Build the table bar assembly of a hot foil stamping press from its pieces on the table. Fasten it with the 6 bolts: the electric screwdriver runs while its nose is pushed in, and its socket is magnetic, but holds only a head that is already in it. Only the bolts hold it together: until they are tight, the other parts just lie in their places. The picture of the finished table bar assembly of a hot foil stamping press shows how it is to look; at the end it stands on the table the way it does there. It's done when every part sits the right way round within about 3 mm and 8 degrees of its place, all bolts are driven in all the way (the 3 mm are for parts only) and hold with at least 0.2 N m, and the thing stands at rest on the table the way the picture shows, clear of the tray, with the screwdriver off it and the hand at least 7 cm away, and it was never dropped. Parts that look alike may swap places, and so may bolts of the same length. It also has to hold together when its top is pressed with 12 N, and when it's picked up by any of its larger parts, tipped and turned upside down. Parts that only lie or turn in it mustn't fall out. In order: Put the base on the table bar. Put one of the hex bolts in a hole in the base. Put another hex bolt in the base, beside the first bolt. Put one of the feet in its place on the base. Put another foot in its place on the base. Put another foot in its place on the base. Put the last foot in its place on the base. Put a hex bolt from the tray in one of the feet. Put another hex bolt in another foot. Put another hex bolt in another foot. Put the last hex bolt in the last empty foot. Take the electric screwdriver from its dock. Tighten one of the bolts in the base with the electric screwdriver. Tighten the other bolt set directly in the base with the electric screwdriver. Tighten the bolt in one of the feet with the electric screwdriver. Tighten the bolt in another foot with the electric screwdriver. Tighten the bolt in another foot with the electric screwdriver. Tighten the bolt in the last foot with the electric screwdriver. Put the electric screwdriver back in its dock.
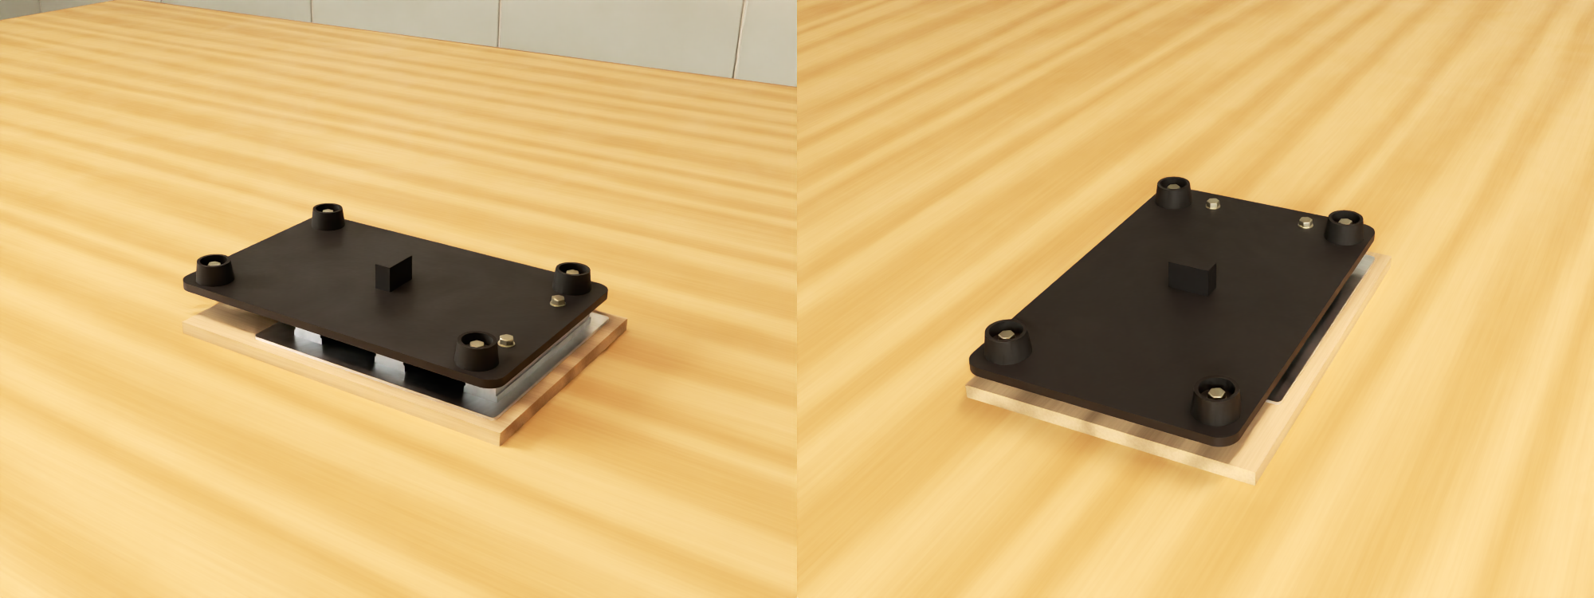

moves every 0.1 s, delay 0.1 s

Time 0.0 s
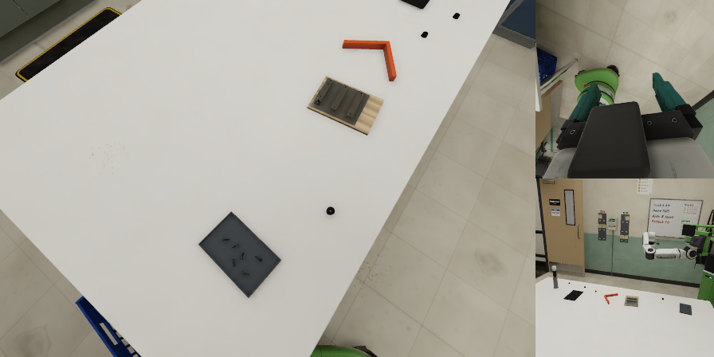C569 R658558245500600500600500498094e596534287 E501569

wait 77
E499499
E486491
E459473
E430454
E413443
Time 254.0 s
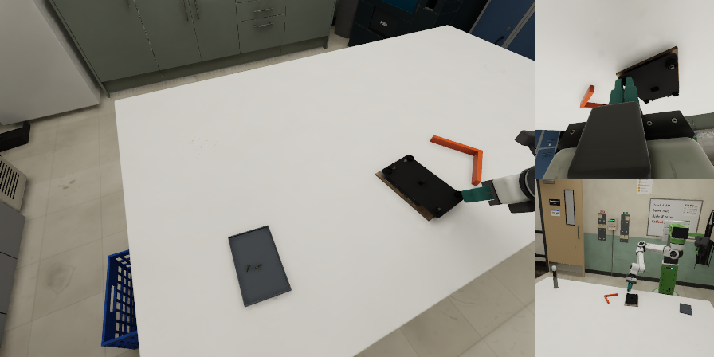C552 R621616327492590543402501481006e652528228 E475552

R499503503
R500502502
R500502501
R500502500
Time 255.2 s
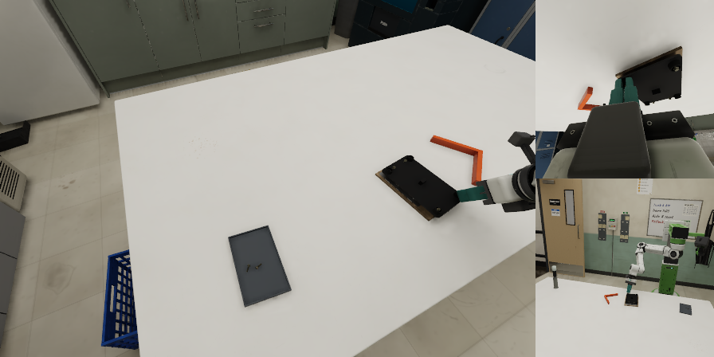C552 R621619329492590542402501480006e652530230 E475552

R500501499
R502501499
hold
R500500500
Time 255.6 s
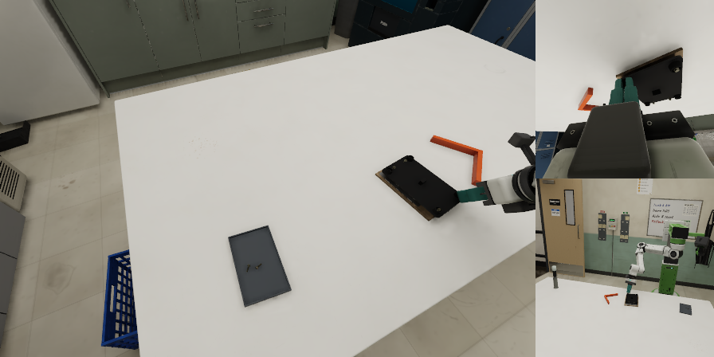C552 R621619328492590542402500480006e652530230 E475552

hold
hold
hold
hold
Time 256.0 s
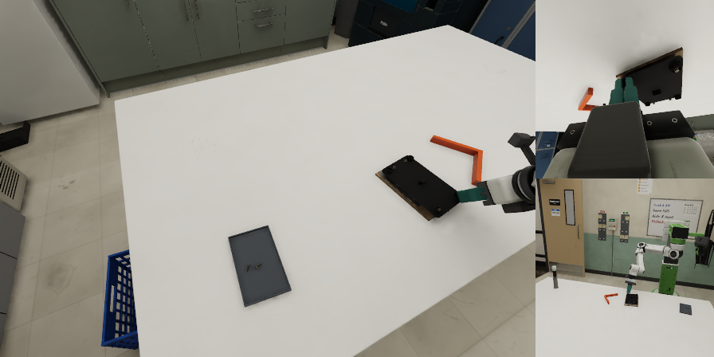C552 R621619328492590542402501480006e652530230 E475552

hold
hold
hold
hold
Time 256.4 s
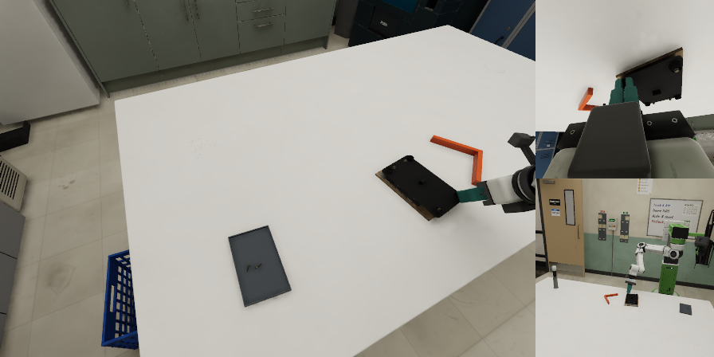C552 R621619328492590542402501480006e652530230 E475552

hold
hold
R499499499500500500505
hold
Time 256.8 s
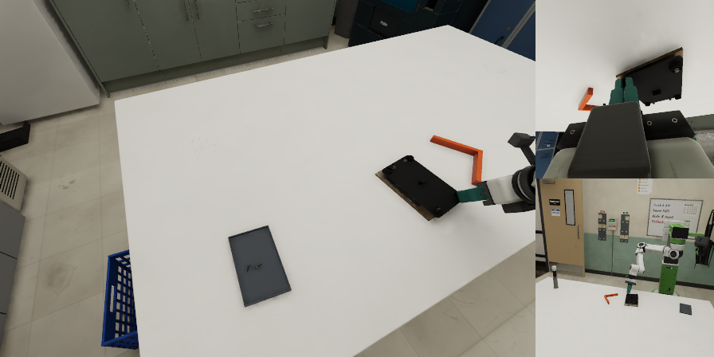C552 R621619328492590542402501480006e652530230 E475552

hold
R500500500
hold
hold
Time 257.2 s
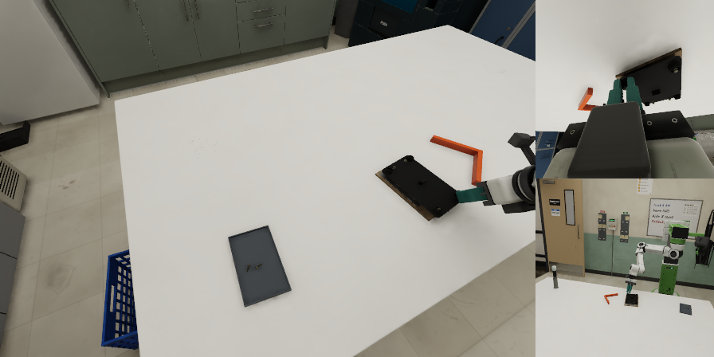C552 R621619328492590542402501480011e652530230 E475552

R500499500
R500498500
R500495498
R501491494
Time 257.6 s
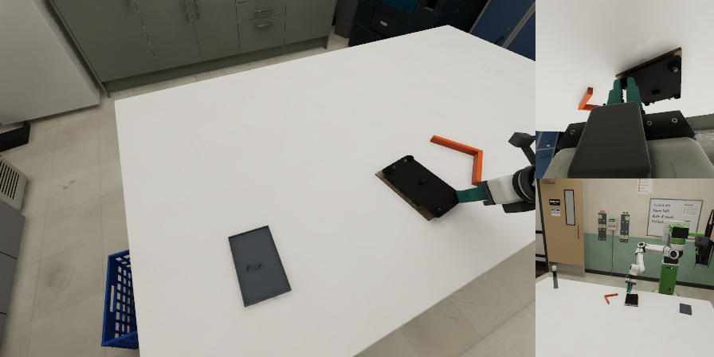C552 R621618328492590542402500480011e652530230 E475552

R501491493
hold
R500499499500500501500
hold
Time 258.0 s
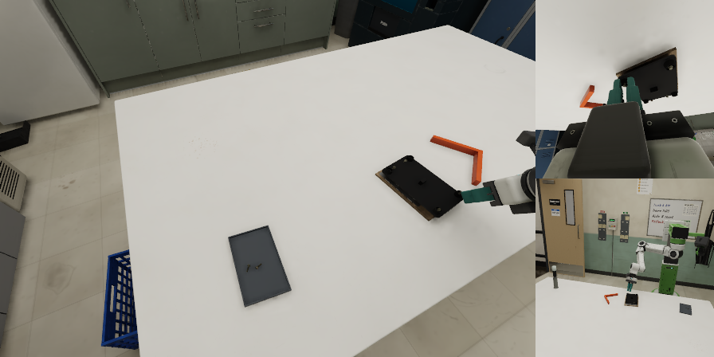C552 R621616326492590542402500480011e652527228 E475552

hold
hold
hold
R500500500
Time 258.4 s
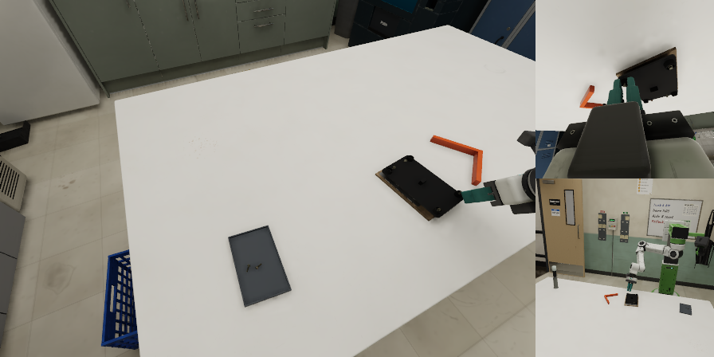C552 R621616326491590542402500480011e652527228 E475552

hold
hold
hold
hold
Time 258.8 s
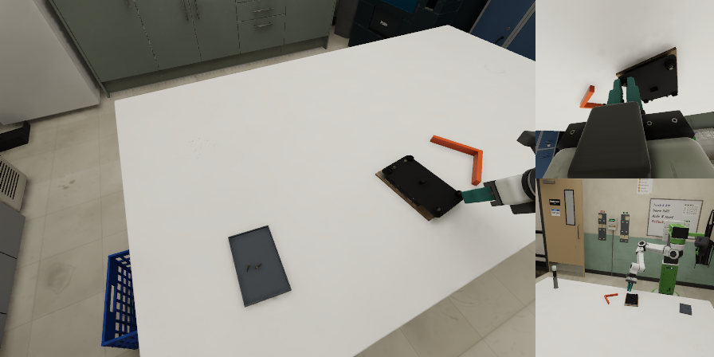C552 R621616326491590542402500480011e652527228 E475552

hold
hold
hold
R500498500500502500500
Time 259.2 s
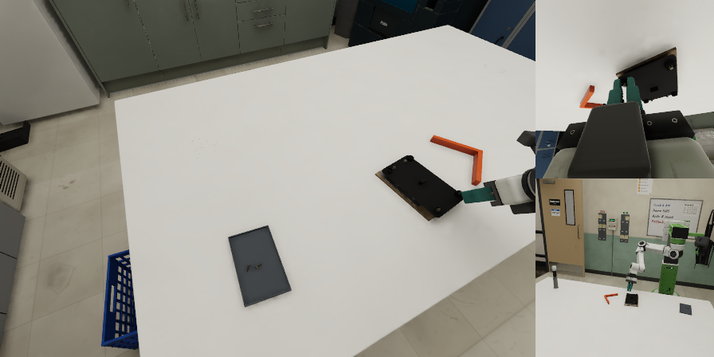C552 R621616326491590542402500480011e652527228 E475552

R502493501498509499500
R503489501496516499500
R502490500494523500500
R503492499494529501516
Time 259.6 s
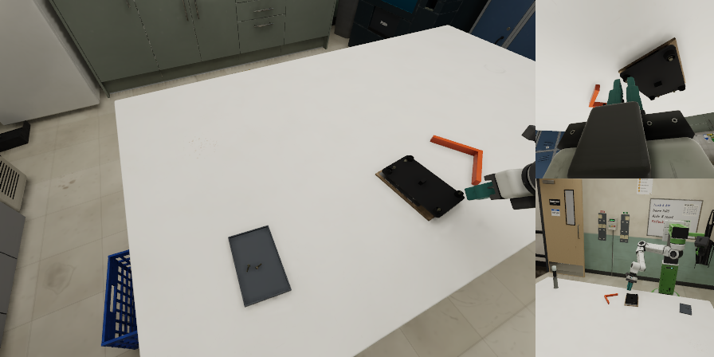C552 R622613326498592540400500496011e652527229 E475552

R502494499493532501500
R502494500493532501500
R502494500494532502500
R502495500495532503500
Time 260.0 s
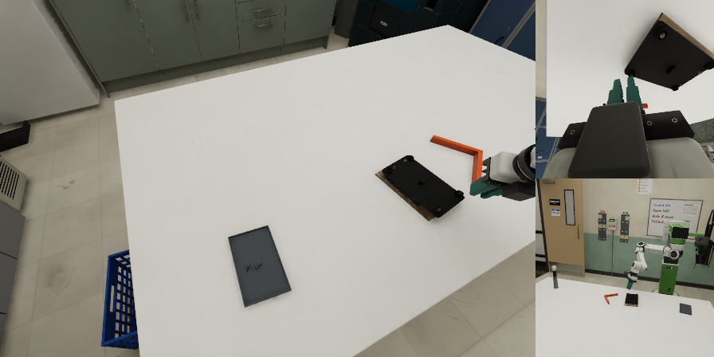C552 R623610326512595528409499541014e652528235 E475552

R501495501495532503500
R501496501495532503500
R500497501496532504500
R500497501497532504500
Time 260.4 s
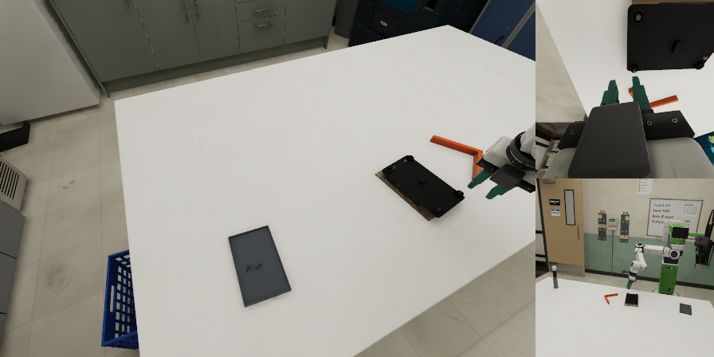C552 R623608326517597514438500579027e651530243 E475552

R500497501498532504500
R499498502498532504500e497504511
R499499503499532504500
R500500503500532504500
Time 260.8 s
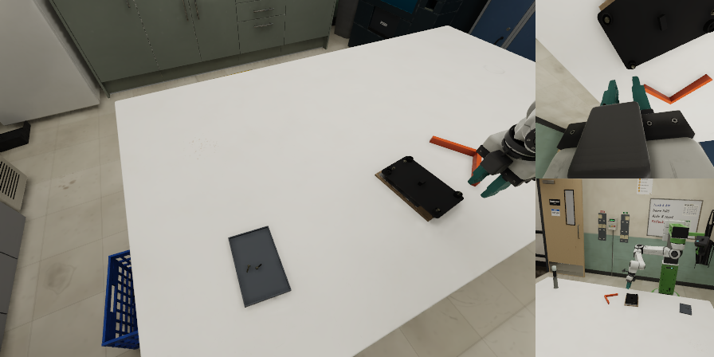C552 R623609327515599503481500598027e649534248 E475552

R499502503500532504500e498508506
R499501503500532504500
R499502503501532503500
R500503502501532503500
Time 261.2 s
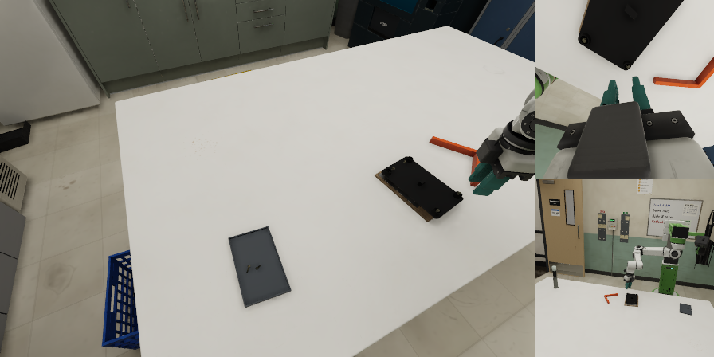C552 R623609328509600498528499596027e648536250 E475552

R499503502501532502500e499508501
R499503502501532502500
R499504502502532502500
R500504502502532502500e500509498
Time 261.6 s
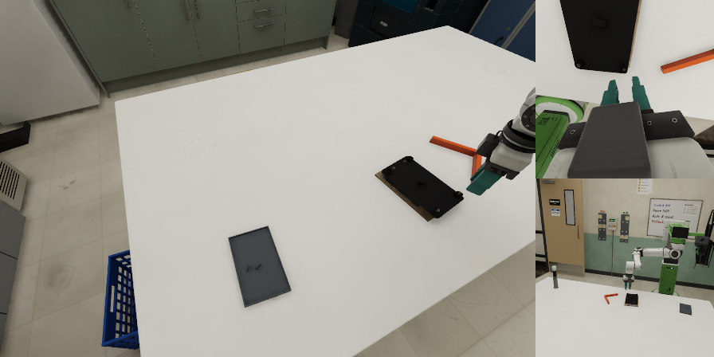C552 R622610329504600496569500572027e648540251 E475552

R500504502502532501500
R500504502501532501500
R500504502501533501500
R500504502501533500500
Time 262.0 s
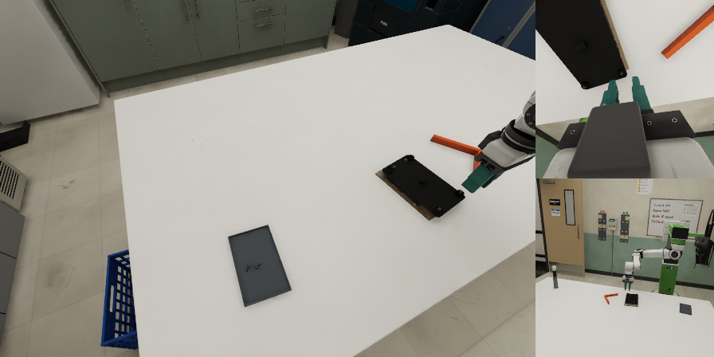C552 R622611330501600497595500532027e648543250 E475552

R499504502501532500500e499508498
R500504501501532500500
R500505501501532500500
R500505501501532499500
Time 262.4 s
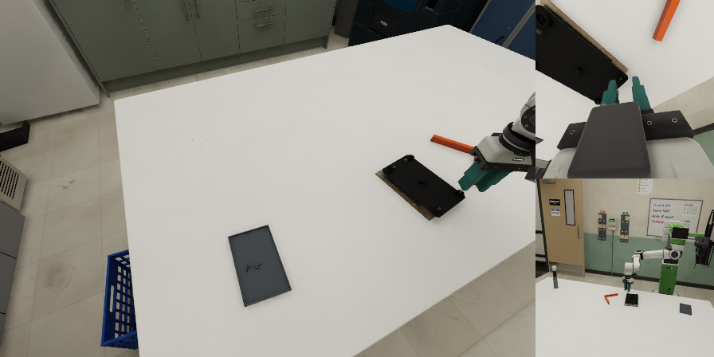C552 R622613331500600499599500485027e647548249 E475552

R500505501501533499500e498509499
R500506501501533500500
R500506501501532500500
R500506501500532500500
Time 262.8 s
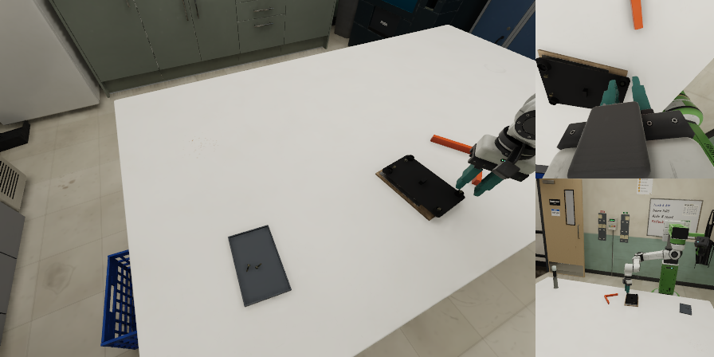C552 R622615331500600500580500440027e646552249 E475552

R500507501500532500500e496511500
R500508501500531500500
R499509500500524500500
R500508500500516500500
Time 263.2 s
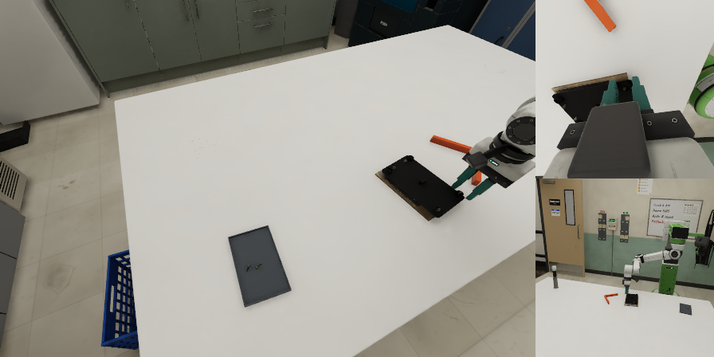C552 R622619332500600500546500411027e644558249 E475552

R500505500500508500500
hold
R500500500
hold
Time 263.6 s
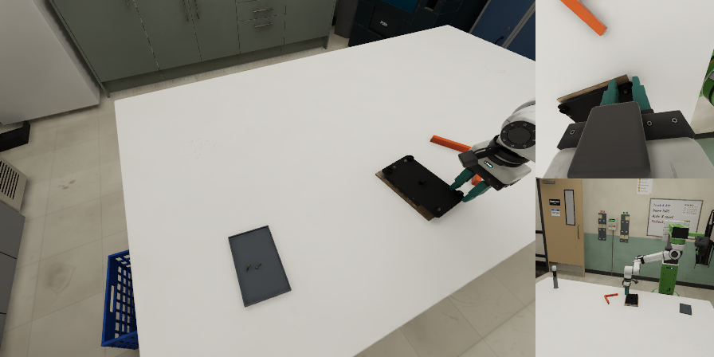C552 R622621332500600500536500407027e643561248 E475552

hold
R500499500500500500492
hold
hold
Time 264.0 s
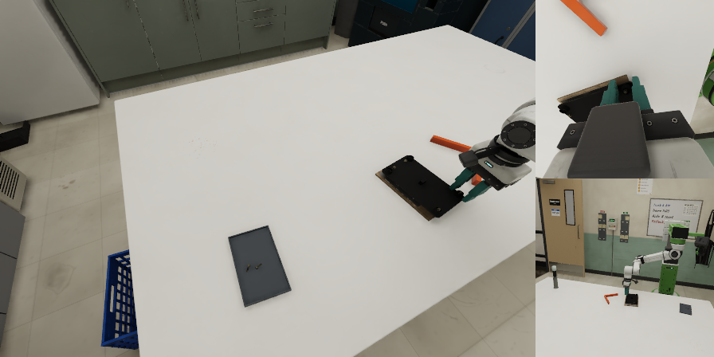C552 R622621332500600500536500407027e643561248 E475552

hold
hold
R500500500500500500492
hold
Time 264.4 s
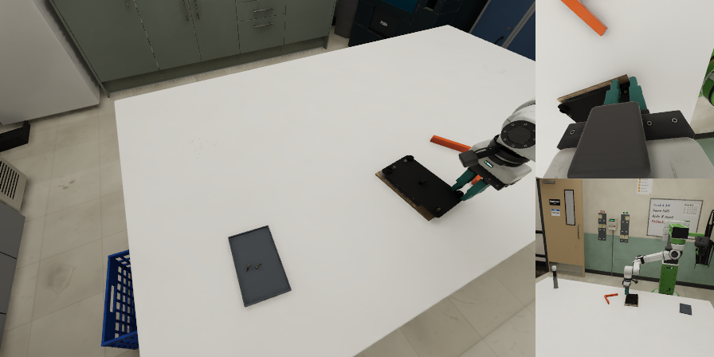C552 R622621332500600500536500407017e643561248 E475552

hold
R500500499
R499500497500500499493
R498500496
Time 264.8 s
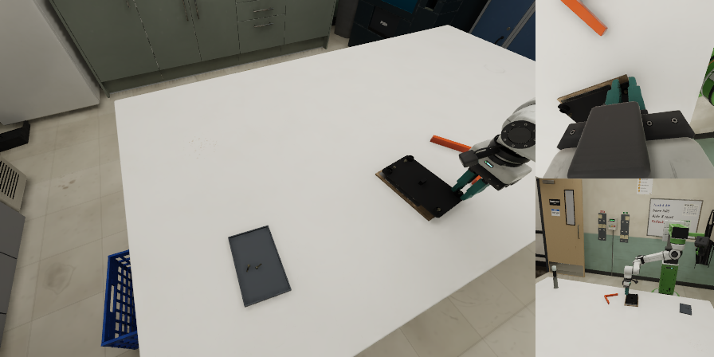C552 R622621332500600500536500407017e643561248 E475552

R498500497500500500500
R500500499
R501500499
R502500500
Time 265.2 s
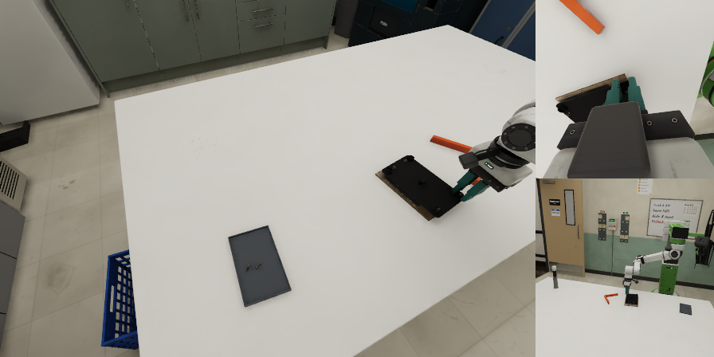C552 R622621331500600501536500407016e643561247 E475552

R501500501
R500500502
hold
R499500501
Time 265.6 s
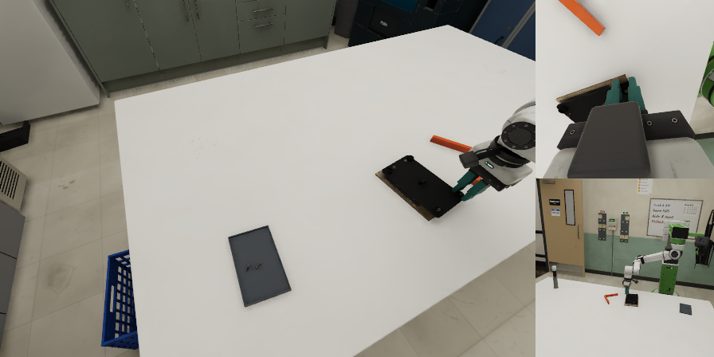C552 R622621331500600500536500407016e643561248 E475552

R498500499
hold
hold
R500500499
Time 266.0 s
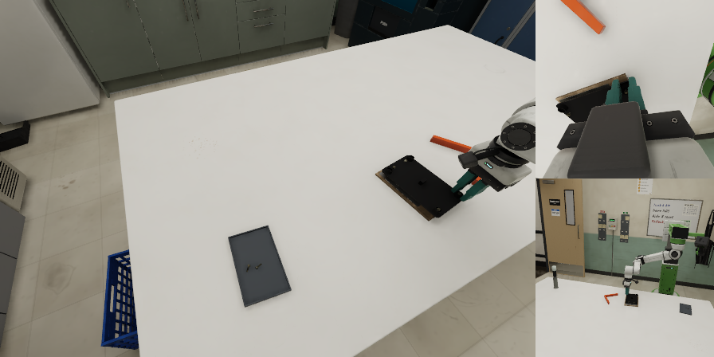C552 R622621331501600500536500407016e643561248 E475552

R501500499
R501500500
Re501496501
hold
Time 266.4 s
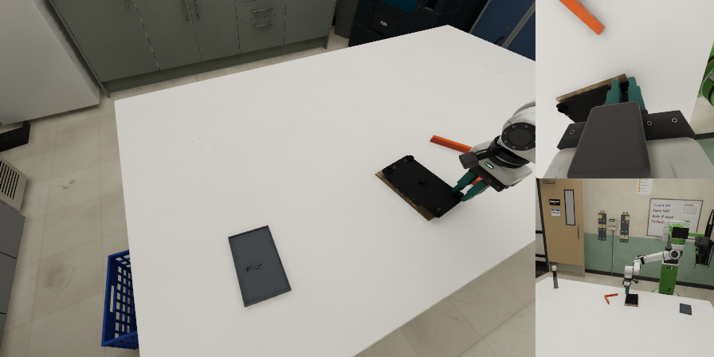C552 R622621331500600500536500407016e643561248 E475552

hold
hold
hold
hold
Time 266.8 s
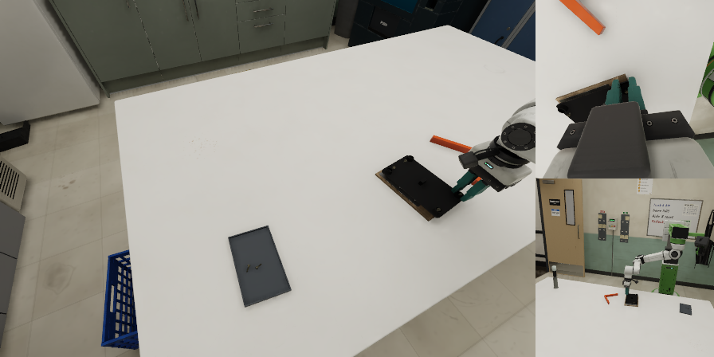C552 R622621331500600500536500407016e644560248 E475552

hold
R500500500500500500515
R500500500500500500510
hold
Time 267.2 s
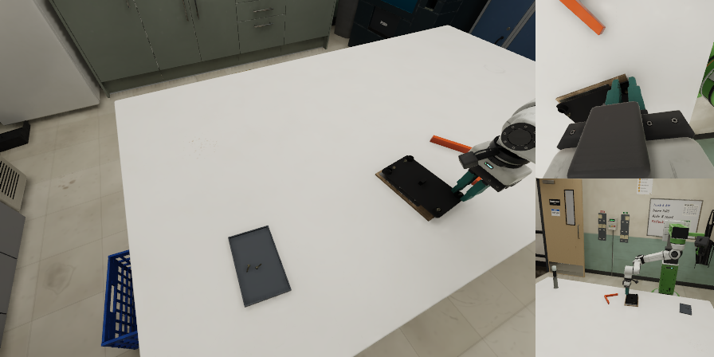C552 R622621331500600500536500407016e644560248 E475552

hold
hold
R504494502
R509487504
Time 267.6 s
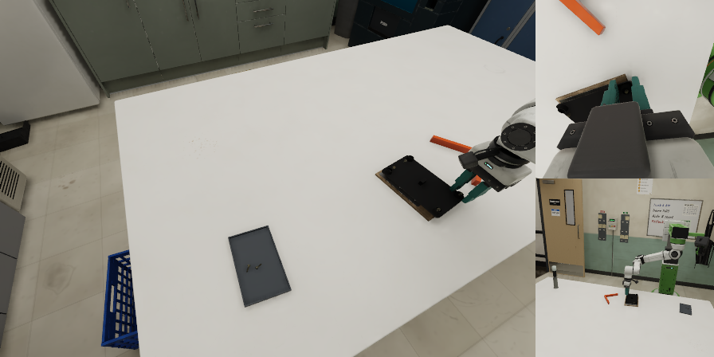C552 R622621331500600500536500407026e644560248 E475552

R518486507
R525492509
R520496508
hold
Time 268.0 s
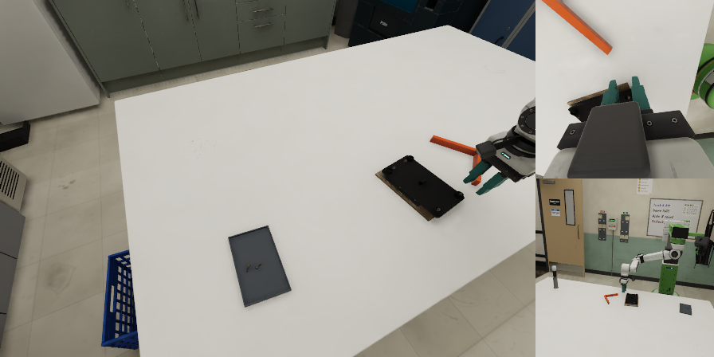C552 R630616334500600500536500407026e644557249 E475552

R501500501
hold
R500500500
hold
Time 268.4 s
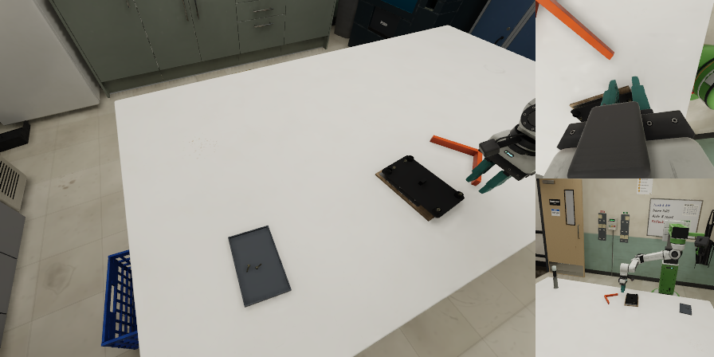C552 R631616335500600500536500407026e644557250 E475552

hold
hold
hold
hold
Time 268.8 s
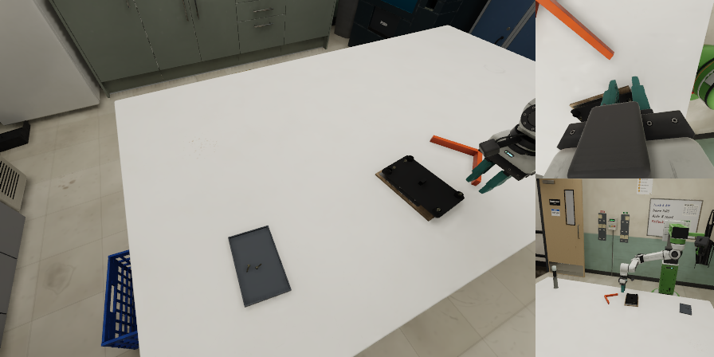C552 R631616335500600500536500407026e644557250 E475552

hold
hold
hold
hold
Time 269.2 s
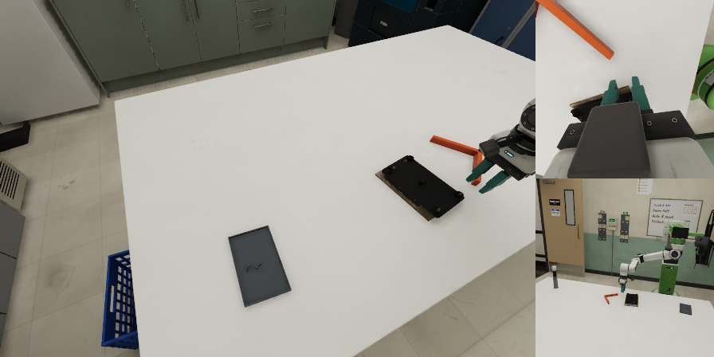C552 R631616335500600500536500407026e644557250 E475552

hold
hold
hold
hold
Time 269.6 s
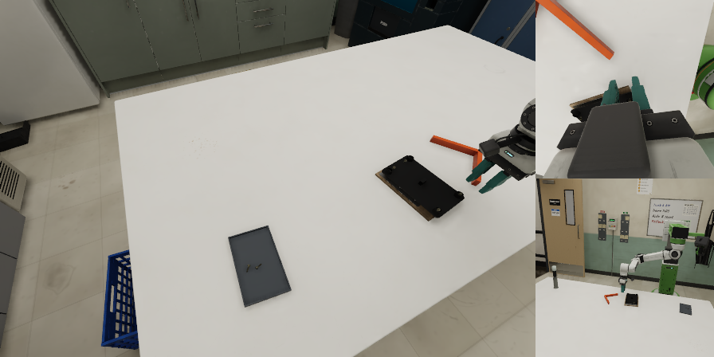C552 R631616335500600500536500407026e644557250 E475552

hold
hold
hold
hold
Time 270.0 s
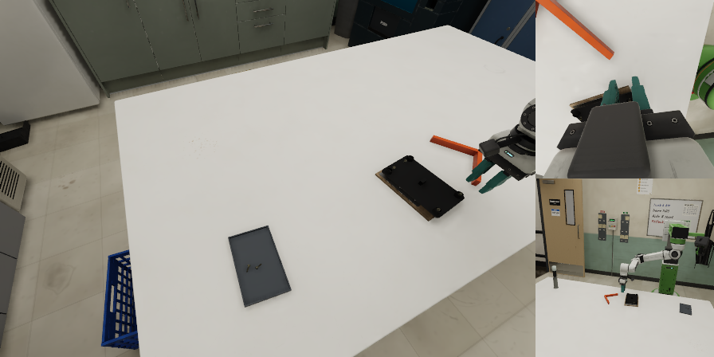C552 R631616335500600500536500407026e644557250 E475552

hold
hold
hold
hold
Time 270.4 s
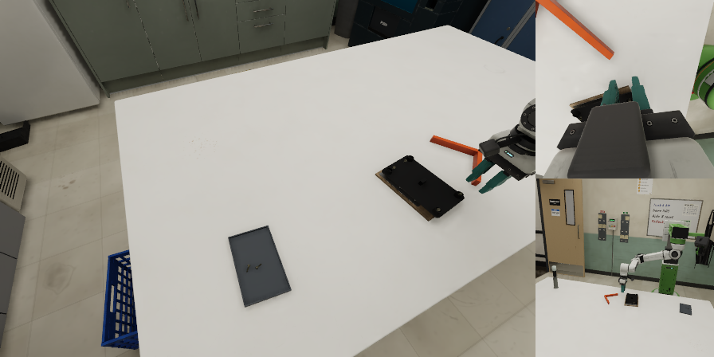C552 R631616335500600500536500407026e644557250 E475552

hold
hold
hold
hold
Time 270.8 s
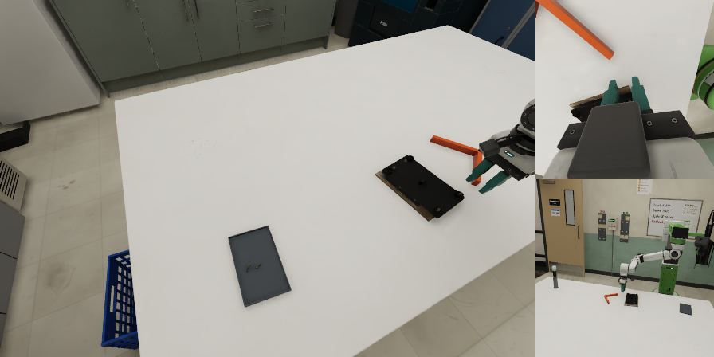C552 R631616335500600500536500407026e644557250 E475552

hold
hold
hold
hold
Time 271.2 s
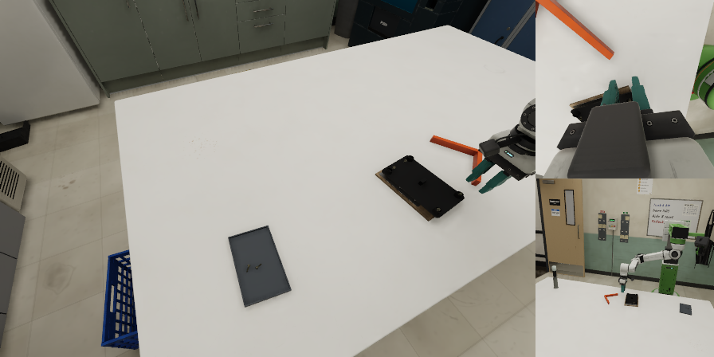C552 R631616335500600500536500407026e644557250 E475552

hold
hold
hold
hold
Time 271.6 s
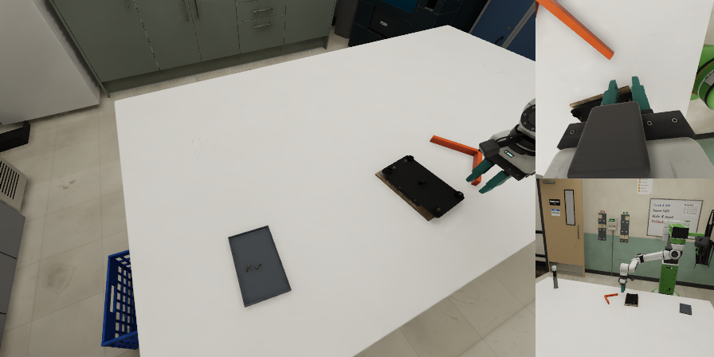C552 R631616335500600500536500407026e644557250 E475552

hold
hold
hold
R498498501500499500500
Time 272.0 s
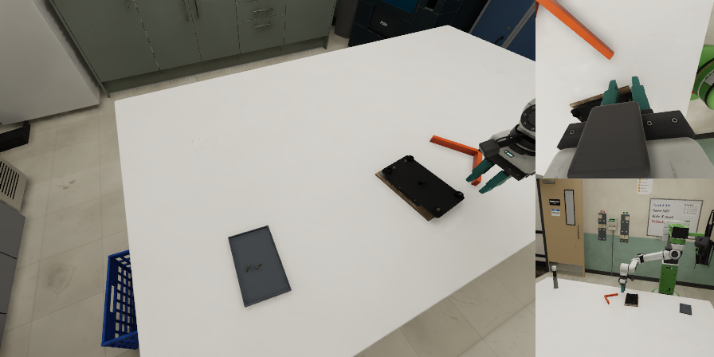C552 R631616335500600500536500407026e644557250 E475552

R490494505500496500500
R479490508500491500500e499492511
R464490507500482500500
R455492504500475500492
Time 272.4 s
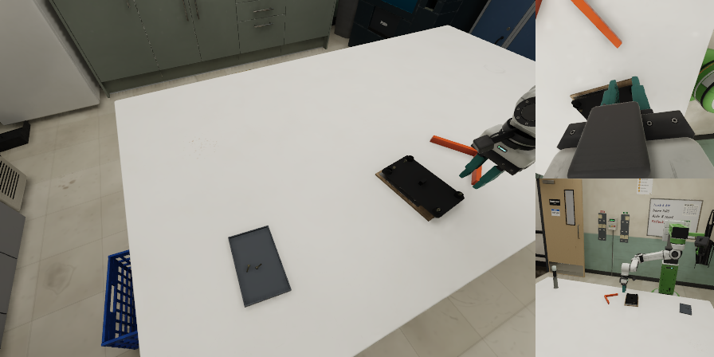C552 R625614337500600500545500411026e644556252 E475552

R451494501500470500500
R453495498500469500500e497494515
R456497497500468500500
R460497497501468500495
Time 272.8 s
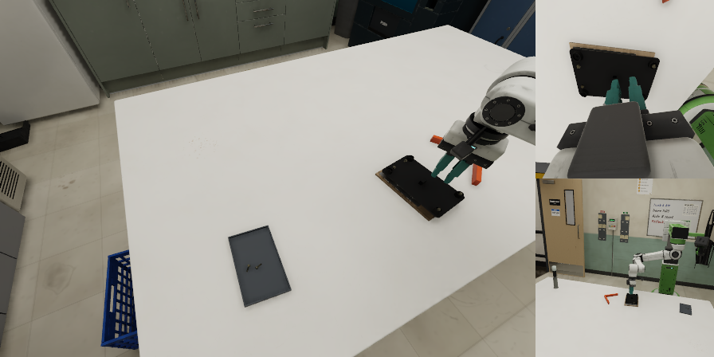C552 R604611337501600501579500438018e642553259 E475552

R462497496501468500500
R463499495501468500500e494494514
R464499495501469500500
R465498495501469500500
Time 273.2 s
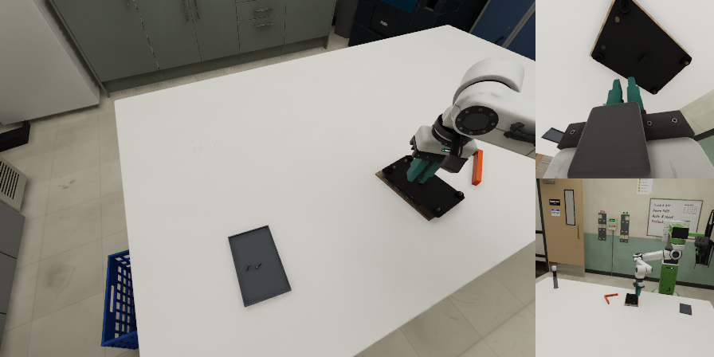C552 R588611336501600502598500482013e640552265 E475552

R466499494501468500500
R466498494502468501500
R467499493502469501500e494495513
R467500491502469501500
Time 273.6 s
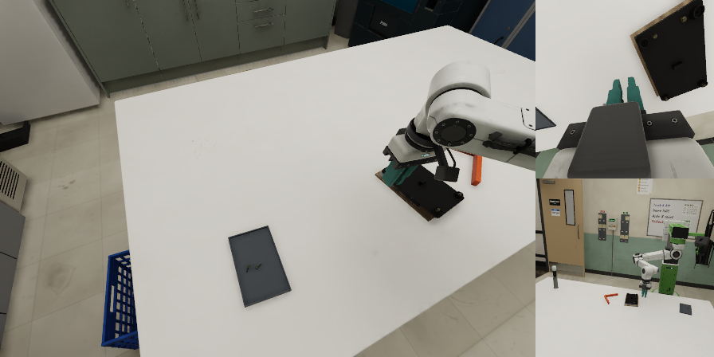C552 R573610333499600505596500528013e637551271 E475552

R467500491502468502500
R467499491503468502500
R467500491503469502500
R468500490502469503500
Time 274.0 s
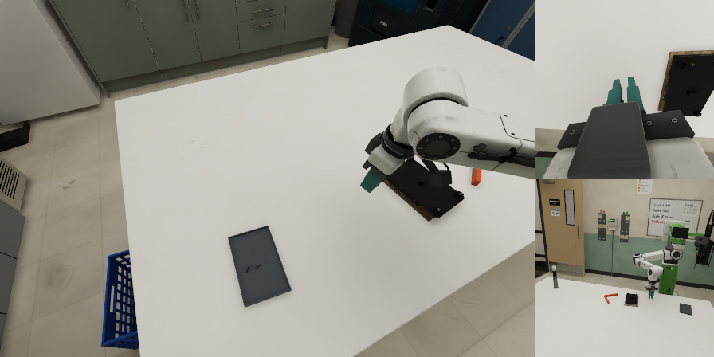C552 R559610329494600507573500569013e634549276 E475552

R469499490502469504500e492496512
R468498490502469504500
R468498489502469504500
R468499488501469505500
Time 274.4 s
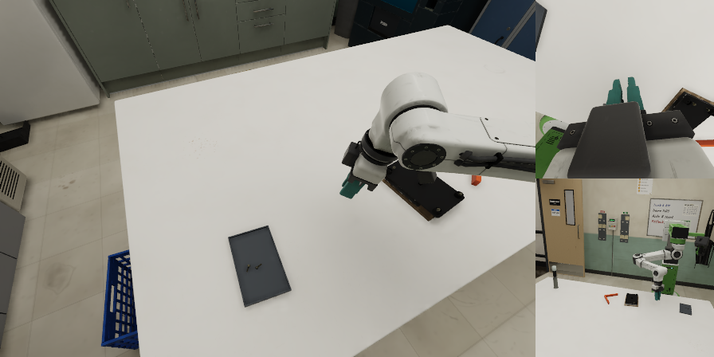C552 R546610325487599505534500594013e631548282 E475552

R469500486500469506500
R470501486500469506500
R469502484500468506500
R468501483499469507500
